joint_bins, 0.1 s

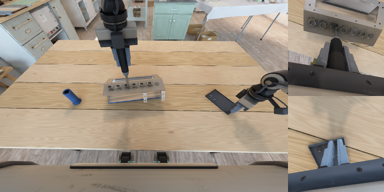R joints 54 85 -77 100 -98 70 -15, 341 -468 38, -4 -3 -100, -52 86 0, 8. L joints 114 26 -104 98 -69 84 75, 428 77 261, 0 0 -100, 13 -99 0, 28. Torso joints 389. Base. Head 0 55. Camera 112 0 491, 57 0 -82, 0 -100 0

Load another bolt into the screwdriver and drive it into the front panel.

128 128 128 128 128 128 128 21 128 128 128 128 128 128 128 1 128 128 128 128 128 128
